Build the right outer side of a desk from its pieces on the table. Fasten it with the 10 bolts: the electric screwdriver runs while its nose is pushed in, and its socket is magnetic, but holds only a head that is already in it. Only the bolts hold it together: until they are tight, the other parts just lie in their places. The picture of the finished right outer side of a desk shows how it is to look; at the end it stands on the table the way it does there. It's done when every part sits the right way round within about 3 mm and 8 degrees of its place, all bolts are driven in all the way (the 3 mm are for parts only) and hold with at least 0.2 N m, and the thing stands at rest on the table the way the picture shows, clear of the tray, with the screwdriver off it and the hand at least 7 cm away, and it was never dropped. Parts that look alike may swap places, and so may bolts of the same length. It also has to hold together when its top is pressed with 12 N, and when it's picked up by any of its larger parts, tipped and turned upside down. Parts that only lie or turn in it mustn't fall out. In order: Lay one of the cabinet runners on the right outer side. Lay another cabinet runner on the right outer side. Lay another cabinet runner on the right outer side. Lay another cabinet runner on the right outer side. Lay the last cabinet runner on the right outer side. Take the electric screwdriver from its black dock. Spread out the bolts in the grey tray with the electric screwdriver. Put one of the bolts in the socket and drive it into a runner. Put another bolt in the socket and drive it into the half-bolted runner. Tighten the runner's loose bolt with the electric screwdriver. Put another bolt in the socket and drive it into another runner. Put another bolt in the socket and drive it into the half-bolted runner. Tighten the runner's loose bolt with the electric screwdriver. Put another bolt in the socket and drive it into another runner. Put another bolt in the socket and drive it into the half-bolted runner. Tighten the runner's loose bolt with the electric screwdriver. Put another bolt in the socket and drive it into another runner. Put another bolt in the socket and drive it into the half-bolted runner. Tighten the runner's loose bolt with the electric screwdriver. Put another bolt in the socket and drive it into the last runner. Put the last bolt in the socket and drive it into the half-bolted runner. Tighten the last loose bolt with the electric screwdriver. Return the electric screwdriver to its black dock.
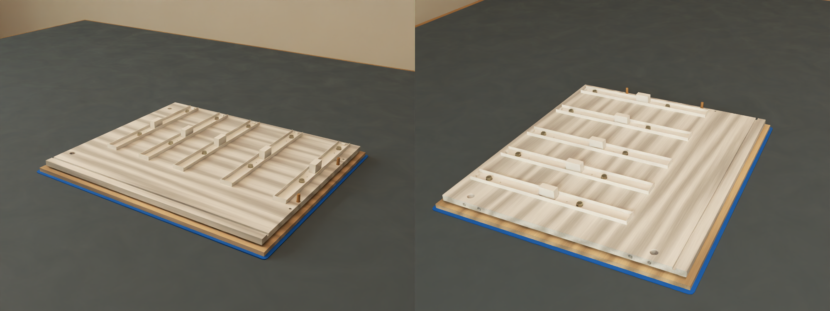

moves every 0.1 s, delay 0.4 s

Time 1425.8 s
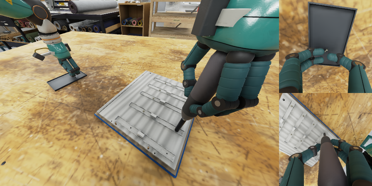C545 R525532279500600494518494402021t500482643i512521645m488518646e593450266 L416566349500600500416500554007t500512629i512489631m488489631e386475288 E515545

R500501500
hold
hold
R501501500
hold
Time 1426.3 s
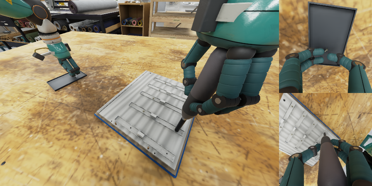C545 R525532280500600494517494402021t500482643i512521645m488518646e593449266 L416566349500600500416500554007t500512629i512489631m488489631e386475288 E515545

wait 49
R500497500 L500502500
R500492499e499491499 L500505500
R499479500t500523489 L500507500
R498467500500499500500 L501507501
R496460503501495500500 L501506500
R494457508501489500500 L501505499
R485458518500478500500
R477463527500467500500
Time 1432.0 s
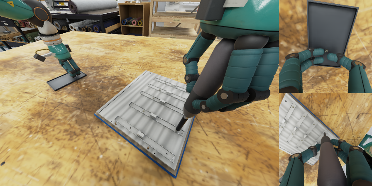C545 R525527279501600494517494402021t500482643i512521645m488518646e593446265 L416567349500600500416500554007t500512629i512489631m488489631e386476288 E515545

R472471533500459500500
R471477534500456500500
R471481534500458500500
R475484531501463500500
R483489522501475500500
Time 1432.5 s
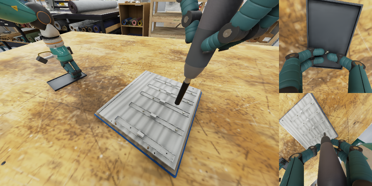C545 R519507287502600495547495412021t500482643i512521645m488518646e587437266 L416569349500600500416500554006t500512629i512489630m488489631e387477289 E515545

R492494512501486500500
R498498505500494500500 Li500499500
Lm500499500
Li500499501
hold
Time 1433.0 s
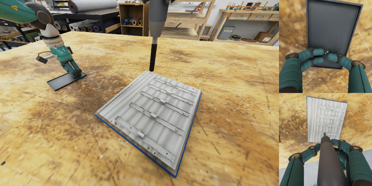C545 R505497302504600497592495461021t500482643i512521645m488518646e570437272 L416569349500600500416500554006t500512629i512489630m488489630e387477289 E515545

R500499500 Lt500501501
hold
Lm500500501
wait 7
Li500499501
Lt500501501
hold
hold
hold
hold
L499501500
L498500500t500496501i500504501m500504500
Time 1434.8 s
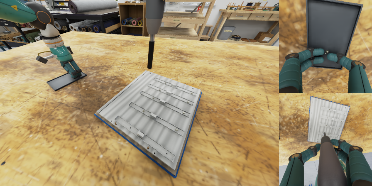C545 R505497304505600497594495466021t500482643i512521645m488518646e569438273 L416569349500600500416500554007t500512629i512489631m488489631e387477289 E515545

Lt500495500i500505500m500505500
L499500500t500495500i500506500m500505500
Li500502500m500502500
Lt500499499i500502499m500502499
Lt500497497i500503498m500503498
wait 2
Li500502499
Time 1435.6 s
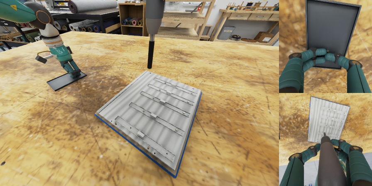C545 R505497304505600497594495466021t500482643i512521645m488518646e569438273 L416569349500600500416500554000t500507630i512494631m488493631e387477289 E515545

hold
hold
hold
Lm500502500
L500499500
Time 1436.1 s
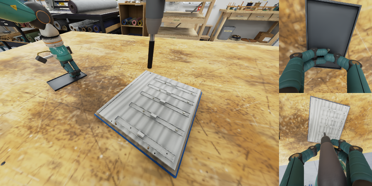C545 R505497304505600498594495466021t500482643i512521645m488518646e569438273 L416569349500600500416500554000t500505628i512497629m488495629e387477289 E515545

Lt500498500
L500497499
L500496499i500501500
L500494500m500502499
L501494500t500498499
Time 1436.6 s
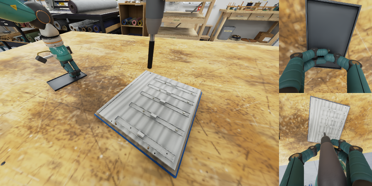C545 R505497304505600497594495466021t500482643i512521645m488518646e569438273 L416569349500600500416500554000t500505627i512497629m488496630e387477289 E515545

L500494500
L499495499
hold
L500499500
hold
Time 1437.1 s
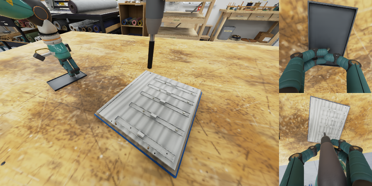C545 R505497304505600497594495466021t500482643i512521645m488518646e569438273 L416566349500600500416500554000t500504628i512497629m488496630e386476288 E515545

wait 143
L500499500
L499497500500499500500t500501500i500498500m500499499
L498494501t500506501i500493501m500495500
L497493501500499500500t500508501i500492501m500493500
L497495500500498500500m500494501
L498501500
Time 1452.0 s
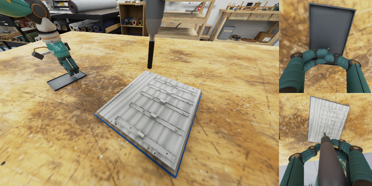C545 R505497304505600497594495466021t500482643i512521645m488518646e569438273 L416565349500600500416500554000t500504628i512497629m488496630e386475288 E515545

L499506500
L500508500i500499500
L500507499
L499505499
hold
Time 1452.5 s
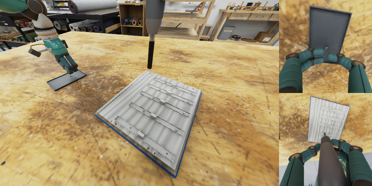C545 R505497304505600497594495466021t500482643i512521645m488518646e569438273 L414563349500600500415500552006t500512629i512489630m488489630e385474288 E515545

hold
hold
hold
hold
hold
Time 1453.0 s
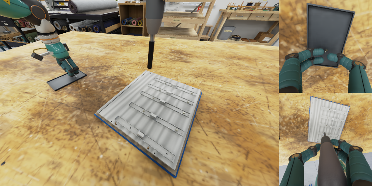C545 R505497304505600497594495466021t500482643i512521645m488518646e569438273 L414566349500600500415500552007t500513629i512488631m488489630e385475288 E515545

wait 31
L500501500
L501503500
L502506500
L502508500
L501507500
L500505500
hold
hold
hold
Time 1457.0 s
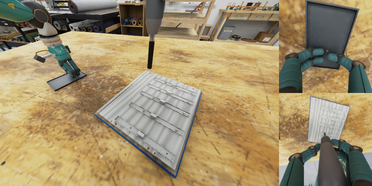C545 R505497304505600497594495466021t500482643i512521645m488518646e569438273 L415569349500600500415500552007t500513629i512488631m488489630e386477288 E515545

hold
Lt500500501
Li500500501
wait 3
L498501500
L498500500t500495500i500505500m500505500
hold
Lt500496500i500505500m500505500
Li500502500m500502500
Lt500499499i500502499m500501499
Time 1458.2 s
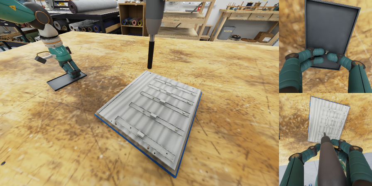C545 R505497304504600497594495466021t500482643i512521645m488518646e569438273 L415569349500600500415500552007t500512629i512489631m488489630e386477288 E515545

Lt500497497i500503498m500503498
Lt500497498
Li500502499
Lm500501500
Li500501500
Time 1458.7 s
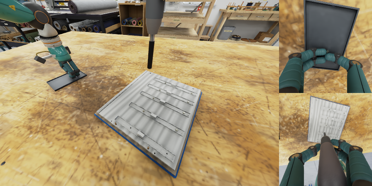C545 R505497304505600497594495466021t500482643i512521645m488518646e569438273 L414569349500600500415500552000t500507629i512494630m488494630e386477288 E515545

hold
hold
hold
L500499500
L500498500
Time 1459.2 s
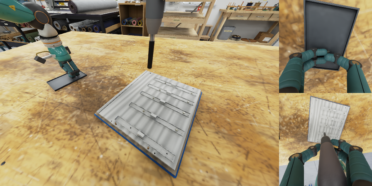C545 R505497304505600497594495466021t500482643i512521645m488518646e569438273 L414569349500600500415500552000t500506628i512496629m488495629e386477288 E515545

L500497500
L500496500
L500495500
L500494500
L500494500
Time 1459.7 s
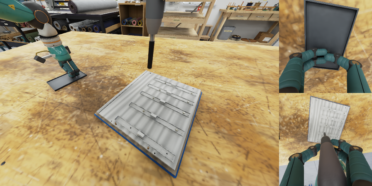C545 R505497304505600497594495466021t500482643i512521645m488518646e569438273 L414569349500600500415500552000t500506628i512496630m488495630e386477288 E515545

L500494500
hold
hold
L500500500
hold
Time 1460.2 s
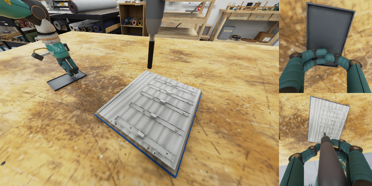C545 R505497304505600497594495466021t500482643i512521645m488518646e569438273 L414566349500600500415500552000t500506628i512496630m488495630e386475288 E515545

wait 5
Rt500523488
hold
hold
hold
hold
Rt500523489
hold
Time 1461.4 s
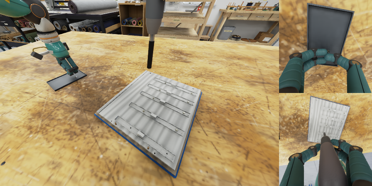C545 R505497304505600497594495466021t500482643i512521645m488518646e569438273 L414565349500600500415500552000t500506628i512496630m488495630e385475288 E515545

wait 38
L500498500
L500494499
L501490498500502500500
L503487497500504499500
L508489496499509496500
L513494495498515493500
L517498493498519491500
L519498492499521490500
L518497491500522490500
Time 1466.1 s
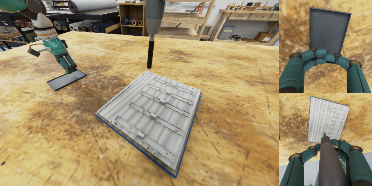C545 R505497304505600497594495466021t500482643i512521645m488518646e569438273 L415561348501600500416500555000t500506628i512496630m488495630e384473287 E515545

L518497491501522489500
L518497490501522489500
L518496490502522489500
L518497489503522489500
L518497489504522488500
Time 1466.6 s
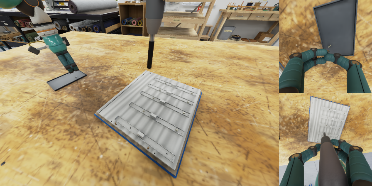C545 R505497304505600497594495466021t500482643i512521645m488518646e569438273 L424559344515599495441513579000t500506628i512496630m488495630e383473286 E515545

L518498489504521488500
L518498491505520488500
L518498491506520488500
L519498491507520487500
L519498491507520487500
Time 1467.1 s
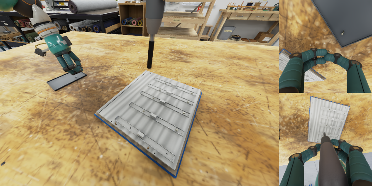C545 R505497304504600497594495466021t500482643i512521645m488518646e569438273 L434557339532594490481517597000t500506628i512496630m488495630e381475284 E515545

L519498491508520487500
L519497491509519487500
L519497490509518486500
L519496491510518486500
L518495491511518486500
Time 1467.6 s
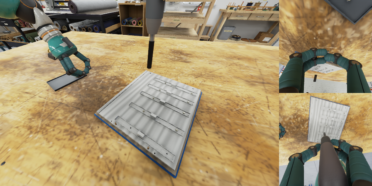C545 R505497304505600497594495466021t500482643i512521645m488518646e569438273 L444556334548586485520505598000t500506628i512496630m488495630e380480282 E515545

L519495491511517486500
L518497491512516486500
L518499490513516486500
L519499490513515486500
L519498490513514485500e504513497
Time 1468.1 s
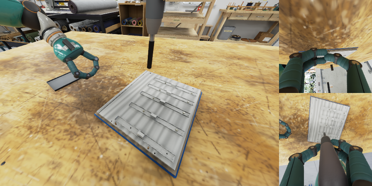C545 R505497304505600497594495466021t500482643i512521645m488518646e569438273 L455554329563575481550479584000t500506628i512496630m488495630e381486280 E515545

L519498491513514485500
L519498491514513485500
L519498490515513485500
L519497491516512485500
L520497492516511485500
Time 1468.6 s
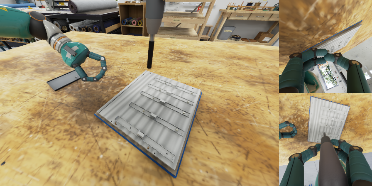C545 R505497304505600497594495466021t500482643i512521645m488518646e569438272 L466552324575562477561447559000t500506628i512496630m488495630e382493278 E515545

L520498491516510484500
L519500490516510484500
L518500490517509484500
L519498491517508484500
L519497490517507484500
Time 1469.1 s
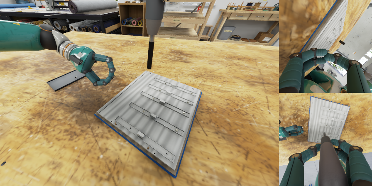C545 R505497304505600497594495466021t500482643i512521645m488518646e569438272 L476551319584547474553419526000t500506628i512496630m488495630e385503275 E515545

L520497489518506484500
L520498489518506484500
L520498490518505484500
L519497491518504484500
L519497492518503484500
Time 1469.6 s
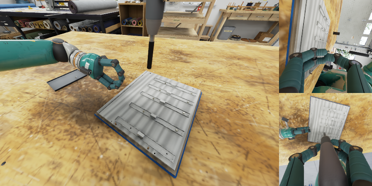C545 R505497304505600497594495466021t500482643i512521645m488518646e569438272 L487549314591530472528404491000t500506628i512496630m488495630e391514271 E515545

L519497492518503485500
L518497491517502485500
L516498492514501488500
L513499494509500492500
L511499496505500496500
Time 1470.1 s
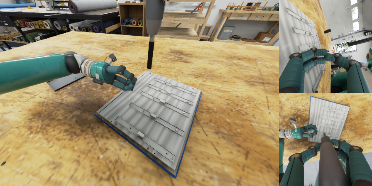C545 R505497304505600497594495466021t500482643i512521645m488518646e569438272 L497547309595512471498410457000t500506628i512496630m488495630e400525266 E515545

L509500497
L507500497
hold
hold
L500500500
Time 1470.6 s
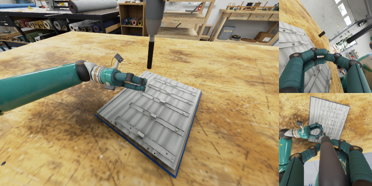C545 R505497304505600497594495466021t500482643i512521645m488518646e569438272 L505546306595501470481423439000t500506628i512496630m488495630e407531263 E515545

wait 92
Rt500522490
hold
hold
hold
hold
hold
hold
hold
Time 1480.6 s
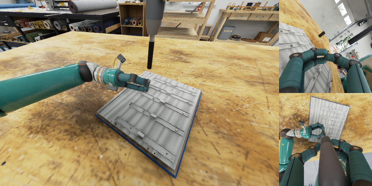C545 R505497304505600497594495466021t500482643i512521645m488518646e569438272 L507546305595501470481423439000t500506628i512496630m488495630e408531263 E515545

hold
hold
hold
hold
Rt500523489
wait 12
R500501501501502500500
R501503502501505500500
R502509503500510500500
R503515504500515500500
R502517504500514500500
R502514503500510500500
R501509502500505500500
R501506500
R500504500
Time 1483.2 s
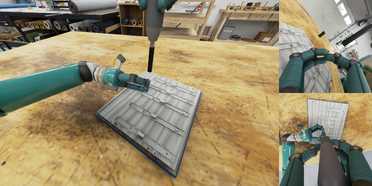C545 R505501305504600497588495453021t500482643i512521645m488518646e570440273 L507546305595501470481423439000t500506628i512496630m488495630e408531263 E515545

R500502500 L500499500
hold
hold
hold
hold
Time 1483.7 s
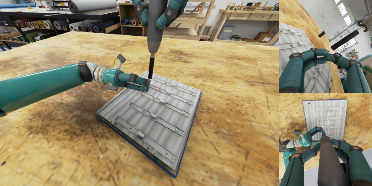C545 R506507306504600497583495445021t500482643i512521645m488518646e570442273 L507546305595501470481423439000t500506628i512496630m488495630e408531263 E515545

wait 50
R500500500
hold
R499501500
R499501500
R500501500
R500501500
R501501500
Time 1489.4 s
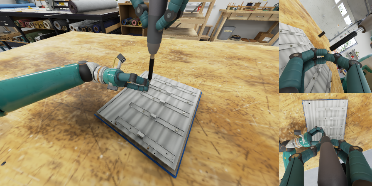C545 R506507306504600497583495445021t500482643i512521645m488518646e570443273 L507546305595501470481423439000t500506628i512496630m488495630e408531263 E515545

hold
R500499500
hold
R499499499
R500500499
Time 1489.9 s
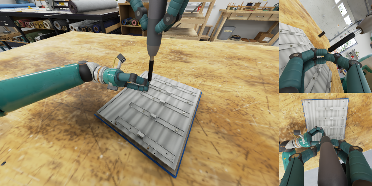C545 R506508306504600497583495445021t500482643i512521645m488518646e570443274 L507546305595501470481423439000t500506628i512496630m488495630e408531263 E515545

R500500500
Lt500498499i500502499m500502499
hold
R499500500 Lt500499500i500501500m500501500
hold
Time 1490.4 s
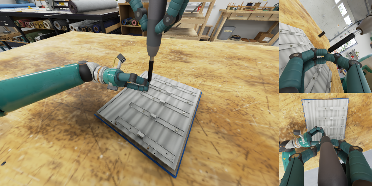C545 R506509306504600497583495445021t500482643i512521645m488518646e570443274 L507546305595501470481423439000t500506628i512496630m488495630e408531263 E515545

R499499499
Li500502499m500502499
R500499499
R500500499 Lt500498499
hold
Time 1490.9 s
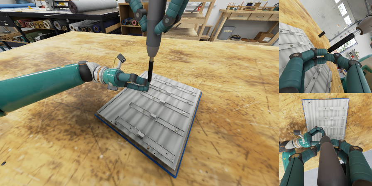C545 R506509306504600497583495445021t500482643i512521645m488518646e570444274 L507546305595501470481423439000t500505628i512496630m488496630e408531263 E515545

R501500500
Re500497500
hold
hold
R500498500
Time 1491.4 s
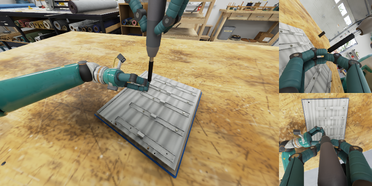C545 R506509306504600497583495445021t500482643i512521645m488518646e570443274 L507546305595501470481423439000t500505628i512496630m488496630e408531263 E515545

R500497501
R500495501
R500492500
R499491499
R499494499 L500501500
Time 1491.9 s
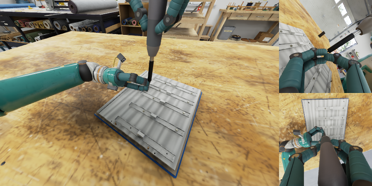C545 R506508306504600497583495445021t500482643i512521645m488518646e570442274 L507546305595501470481423439000t500505628i512496630m488496630e408531263 E515545

R500497500 Lt500498499i500501499m500502499
hold
Li500501500
hold
hold
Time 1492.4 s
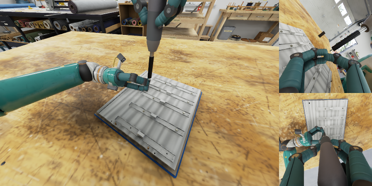C545 R506506306504600497583495445021t500482643i512521645m488518646e570441273 L507546305595501470481423439000t500505628i512497629m488496630e408531263 E515545

hold
hold
hold
hold
hold
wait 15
